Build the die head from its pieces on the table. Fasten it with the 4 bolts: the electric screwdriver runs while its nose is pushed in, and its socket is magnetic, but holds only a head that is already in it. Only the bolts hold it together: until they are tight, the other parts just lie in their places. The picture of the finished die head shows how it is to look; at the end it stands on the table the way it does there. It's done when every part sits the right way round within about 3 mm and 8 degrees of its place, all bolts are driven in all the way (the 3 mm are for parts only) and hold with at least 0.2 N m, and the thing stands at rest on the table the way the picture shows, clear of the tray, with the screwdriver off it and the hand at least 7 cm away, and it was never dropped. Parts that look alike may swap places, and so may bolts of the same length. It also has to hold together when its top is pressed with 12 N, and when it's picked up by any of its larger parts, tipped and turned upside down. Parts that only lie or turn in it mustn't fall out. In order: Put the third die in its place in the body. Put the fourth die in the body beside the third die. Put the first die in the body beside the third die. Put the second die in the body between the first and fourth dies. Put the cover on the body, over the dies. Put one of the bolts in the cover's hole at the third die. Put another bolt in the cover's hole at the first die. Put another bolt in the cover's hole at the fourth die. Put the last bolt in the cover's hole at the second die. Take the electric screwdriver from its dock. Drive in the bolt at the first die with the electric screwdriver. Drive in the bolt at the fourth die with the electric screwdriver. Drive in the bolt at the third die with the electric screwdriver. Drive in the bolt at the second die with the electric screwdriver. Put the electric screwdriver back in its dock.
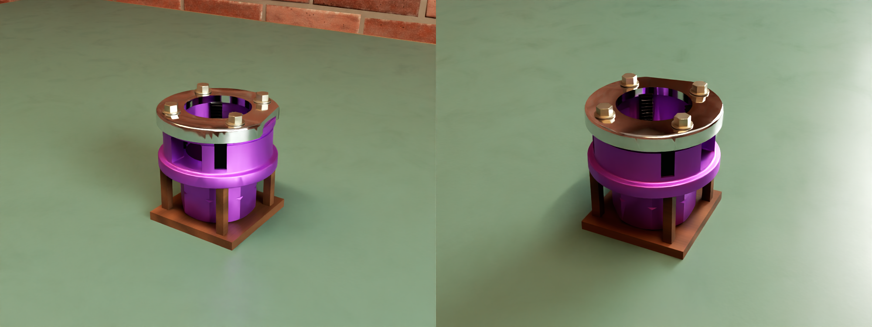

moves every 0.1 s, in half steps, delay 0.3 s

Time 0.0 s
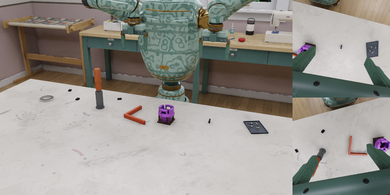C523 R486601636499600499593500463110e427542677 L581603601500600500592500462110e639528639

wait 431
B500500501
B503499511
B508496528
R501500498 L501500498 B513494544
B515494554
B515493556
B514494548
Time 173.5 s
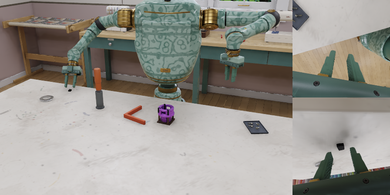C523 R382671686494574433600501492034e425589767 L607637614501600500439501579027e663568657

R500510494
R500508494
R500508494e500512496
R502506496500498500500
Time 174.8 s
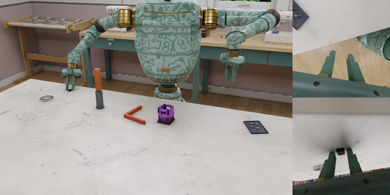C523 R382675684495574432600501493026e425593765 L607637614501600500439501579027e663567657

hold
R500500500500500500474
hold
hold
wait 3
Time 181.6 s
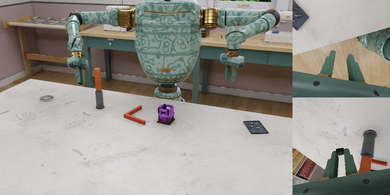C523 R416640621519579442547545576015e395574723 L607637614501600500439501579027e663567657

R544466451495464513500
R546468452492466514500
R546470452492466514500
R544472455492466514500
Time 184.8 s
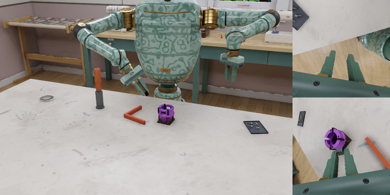C523 R503643590561575474425543449015e417580652 L607637614501600500439501579027e663568657

R555522529480468502500
R557528530480468502500
R556534532480470502500
R555542533478470502500
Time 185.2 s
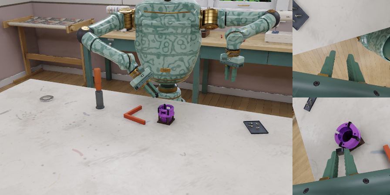C523 R515648596565572478440532427015e422584648 L607637614501600500439501579027e663568657

R555550533478470502500
R557556534478470500500
R556558532478470500500
R551556529478474500500
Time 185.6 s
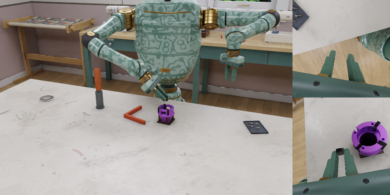C523 R529658604569570483461516409015e431592643 L607637614501600500439501579027e663568657

R540546525483478499500
R522536515491488501500
R507524505
R501512503498500499500
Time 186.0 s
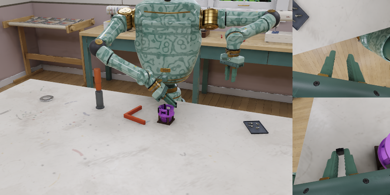C523 R541670610572568487481501402015e440601641 L607637614501600500439501579027e663568657

hold
R498498499500500500500
hold
hold
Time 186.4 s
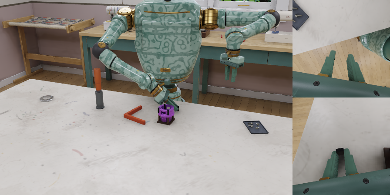C523 R541674611573567487483499402015e442603642 L607637614501600500439501579027e663568657

hold
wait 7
R502502501500500494500
R502504501500504489500
R500504500497504490500
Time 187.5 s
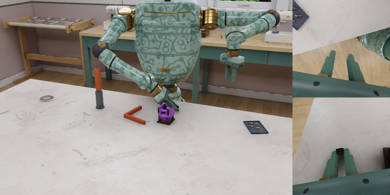C523 R541674611573568487483500402015e442603642 L607637614501600500439501579027e663568657

R500504500
hold
hold
hold
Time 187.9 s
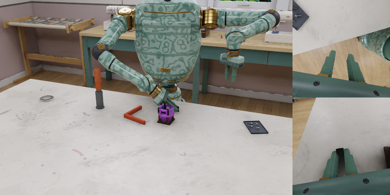C523 R542675611576563485481500402015e441605643 L607637614501600500439501579027e663568657

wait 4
R500500500500500500515
R500500500500500500512
hold
hold
hold
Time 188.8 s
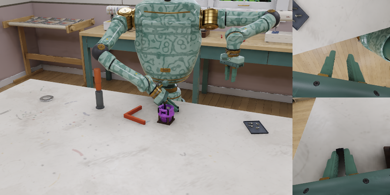C523 R542675611576563485481500402029e441606643 L607637614501600500439501579027e663568657

hold
R499498502
hold
hold
hold
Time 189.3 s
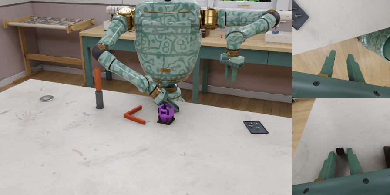C523 R542675611576563485481500402027e441606643 L607637614501600500439501579027e663568657

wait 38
R496494500 L493502501500498500505
R483484504 L478510502500492500500
R472476506502500501500 L459520500500486500500e481496458
R464472509503500503500e465472505 L435530499500480500500
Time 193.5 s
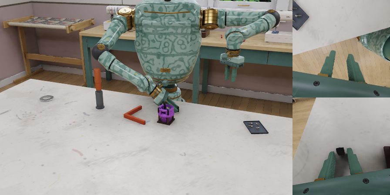C523 R541674611576563485481500402027e440605643 L606637614501600500439501579032e663567656

R455466514503500510500 L421536498500474500505e449494419
R442452521502500520500 L414540499499472502500
R429446531506500528500 L411544500499472502503
R424438532507500531500 L408542499497470501500
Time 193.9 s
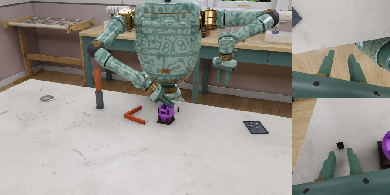C523 R533668612574566486481501402027e433599645 L593643614501600500428501569037e655565642

R422436533507498531500 L407542501499470502500
R422436533509498532500e466406514 L409542500499470502500
R422436533508500533500 L412544499499470502500
R420436532508500533500 L412544499499470502500
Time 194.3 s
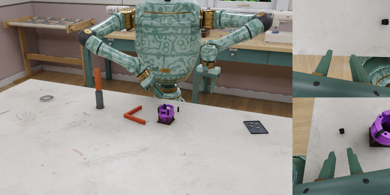C523 R517655619558580488480500402027e422582648 L574653614501600501414501551040e638568625

R418438531508498533500 L414542499497472501500
R420438532508498533500 L416538500497474501500
R420438532508500533500 L429532499499478502500
R420436532508500533500e489426539 L451522499499484502500
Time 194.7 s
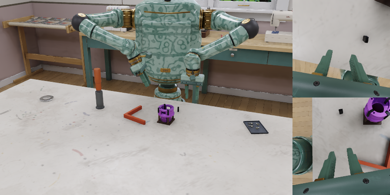C523 R502643625540591492480500402027e417568651 L557662613501600501406501534040e623572616

R422436533508500533500 L470514501499490502500
R429442531509500532500
R439452527508498527500
R456462519505498519500
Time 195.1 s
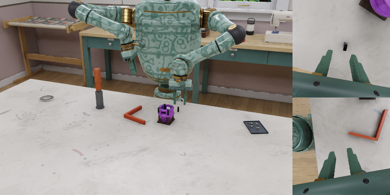C523 R484629631517598496480500402027e412552660 L543668613501600501402501520040e607577611

R471478512504500512500
R487490505 L500498500
hold
hold
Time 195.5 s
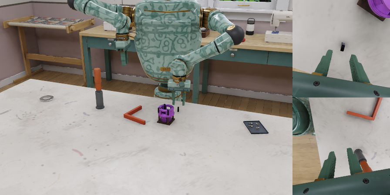C523 R473620636501600500480500402027e410543668 L543669613500600501402500519040e606578611

hold
hold
hold
hold
hold
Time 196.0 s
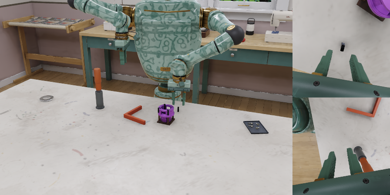C523 R472619636499600501480501402027e410542668 L543669613500600500402500519040e606578611

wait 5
L500500500500500500487
L500510500
L500526500500498500486
L502532501
L501530503498498499500
L499524502
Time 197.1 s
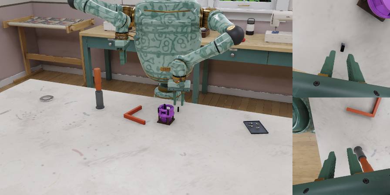C523 R472619636499600501480501402027e410542668 L543670613500600500402500519018e605580611

L499516502
L500508500
L502502501500500500483
hold
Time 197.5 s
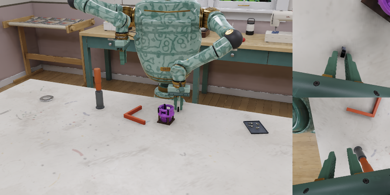C523 R472619636499600501480501402027e410542668 L543677613501600500402501517018e604584612

L502504501500500500500
hold
hold
hold
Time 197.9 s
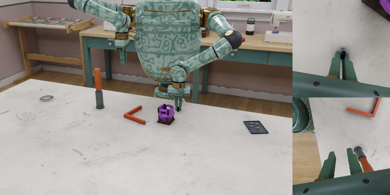C523 R472619637500600501480501402027e410542668 L543677613501600500402501517007e604584612

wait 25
L502500501
L501486498498504499500
L500468496496508498500
L497462486494518498500
L496466479491528496500
L494468474486534497500
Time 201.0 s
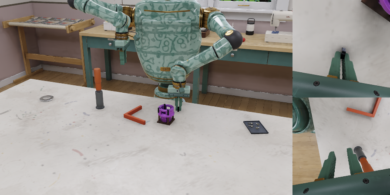C523 R472619636499600501480501402027e410542668 L543675613501600499402501519007e605582611

L494466474487534495500
L494464474488534493500
L495466474488534493500
L496466472488534493500
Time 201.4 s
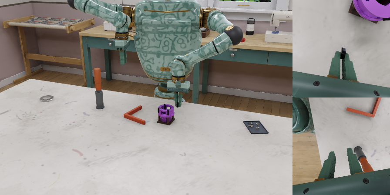C523 R472619636500600501480501402027e410542668 L542667608502600491408506539007e603576611

L494466472488534493500
L494468474487534490500
L494468474487534488500
L495474474487532488500
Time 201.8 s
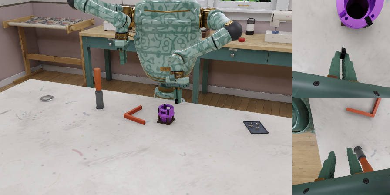C523 R472619636499600501480501402027e410542668 L540660602504598481422515561007e602571610

L496480472489532489500
L496488472488532487500
L494492472488532487500
R499500502 L494494474488532487500
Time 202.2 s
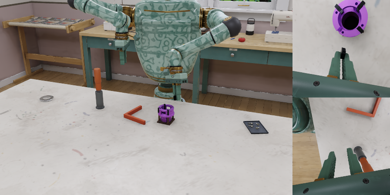C523 R472619636500600501480501402027e410542668 L539654597505596472439526575007e601568610

L495496474489532485500
L495496474489530485500
L495498476491526485500
L498510484493518491500
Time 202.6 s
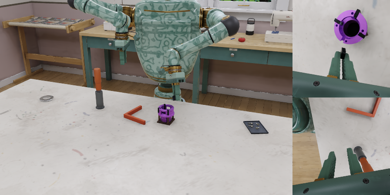C523 R472619636499600501480501402027e410542668 L538652591507592462462537585007e598567610

L500520494497510497500
L500514500
hold
hold
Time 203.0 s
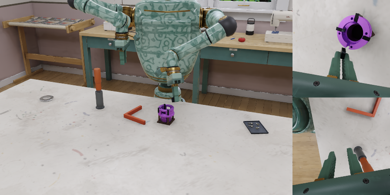C523 R471619637500600501480501402027e410542669 L537654585508589455484546587007e595569610

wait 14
L500500500
L500504500
L499508497503502499500
L501510498
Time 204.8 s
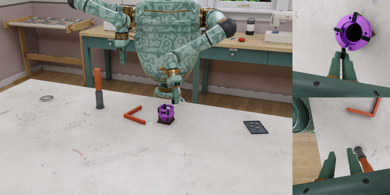C523 R472619637500600501480501402027e410542669 L537655585508589455485546587007e595569610

L500512500500500500500
L501510503
L501506503
L499504502
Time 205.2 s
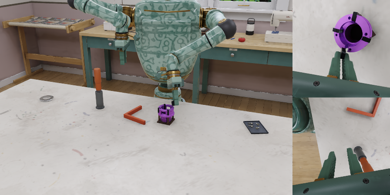C523 R472619637499600501480501402027e410542669 L537657585508589455485545588007e595571610

L499504502
L498502504502500501500
L500502506504500502500
L500500504512500503500
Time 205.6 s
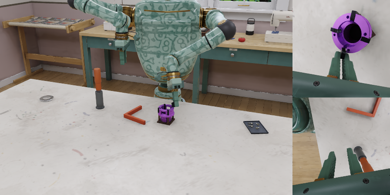C523 R472619637499600501480501402027e410542669 L537659585508589455485546588007e595572610

L501500503522500505500
L501502503530500506500
L502504501533500505500
L502504501533500505500
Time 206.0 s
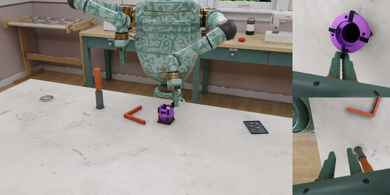C523 R472619636500600501480501402027e410542669 L537659586506593464484537592007e597572610

L500504500532500507500
L500504500526500504500
L500504500520500504500
hold
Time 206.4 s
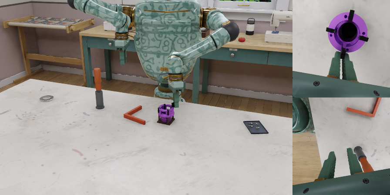C523 R472619637500600501480501402027e410542669 L537659586502599489483511598007e599574610

L500498500502500501500
hold
hold
hold
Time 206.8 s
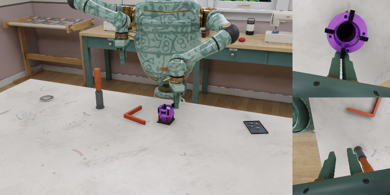C523 R472619637500600501480501402027e410542669 L537660586500600498483502599007e599576610

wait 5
L500498500497500501500
L501500498494500500500
L501504498e496494498
L500508500
L500510500502498501500
L500512500
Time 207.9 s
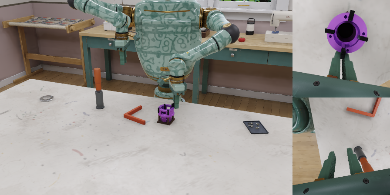C523 R472619637499600501480501402027e410542669 L537660586500600495484505599007e599576610

L500514500503500499500
L500514500503500499500
L500512500502500501500
L500508500502500501514
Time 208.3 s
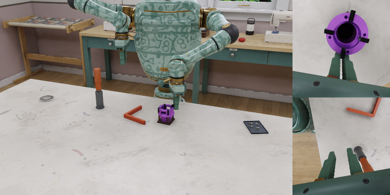C523 R472619637499600501480501402027e410542669 L537662586500600497483503598007e598577610

L500504500502500501512
hold
hold
hold
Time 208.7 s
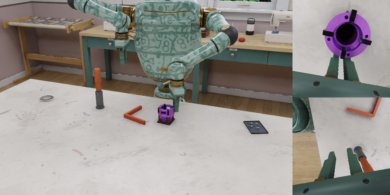C523 R472619637499600501480501402027e410542669 L536664586500600498483501599021e598578610

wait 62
L502498501
L506496502
L508492501
L506486500
L504476502
